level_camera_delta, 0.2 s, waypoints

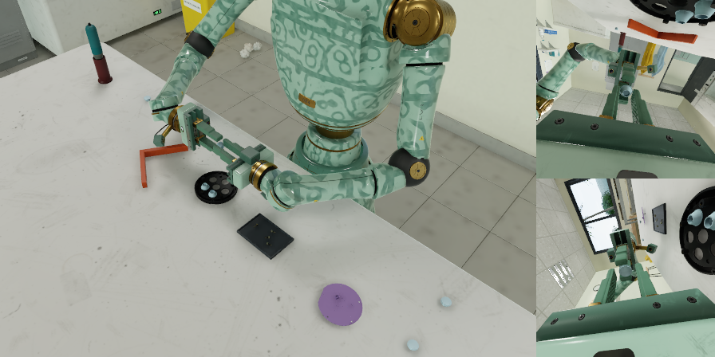R -122 742 863, 72 0 -69, 0 100 1, 34. L -107 739 847, -72 -1 69, -69 0 -72, 21. Camera 1630, 0 71 71, 100 0 0

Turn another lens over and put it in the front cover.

R496500503500500500500 L501499499500500500498
